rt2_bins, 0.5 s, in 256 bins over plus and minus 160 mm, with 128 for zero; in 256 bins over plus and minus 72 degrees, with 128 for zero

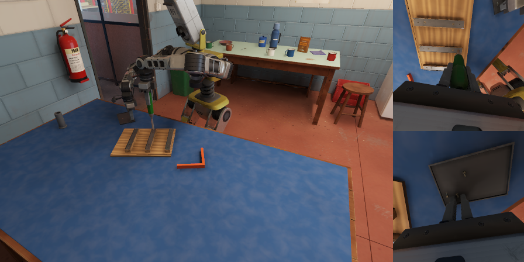R 393 -234 17, 0 0 -100, -34 -94 0, 12. L 392 5 211, 0 0 -100, -83 -56 0, 28. Base. Camera 977 959 734, -59 -60 -55, -71 70 -1

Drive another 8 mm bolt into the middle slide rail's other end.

0 129 128 128 128 128 128 239 129 126 126 128 128 128 255 128 128 128
